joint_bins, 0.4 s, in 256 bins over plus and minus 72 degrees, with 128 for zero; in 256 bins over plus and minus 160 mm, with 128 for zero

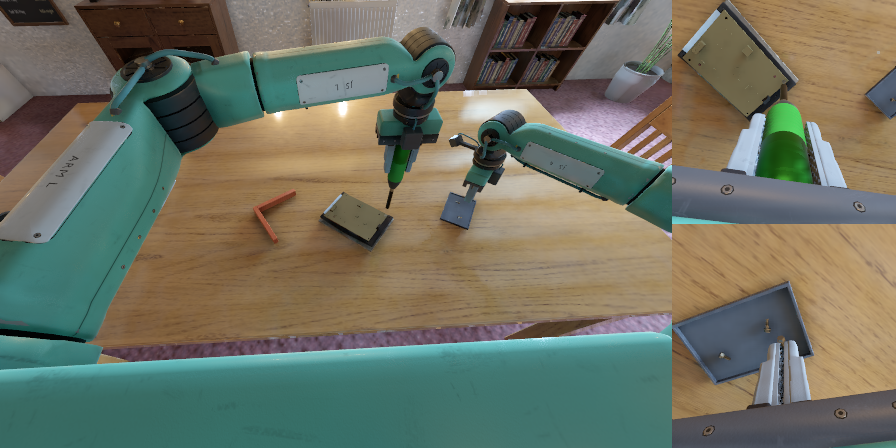R joints 71 58 -81 92 -102 88 -16, 596 -412 34, -5 -7 -100, 75 -66 0, 2. L joints 95 -4 -88 76 -86 92 -99, 552 -164 201, 0 0 -100, 0 -100 0, 35. Torso joints 562. Base. Head -3 54. Camera 129 -7 583, 58 -3 -81, -5 -100 0

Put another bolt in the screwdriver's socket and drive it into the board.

122 140 137 145 138 105 119 0 128 128 128 128 128 128 128 0 128 128 128 128 128 128
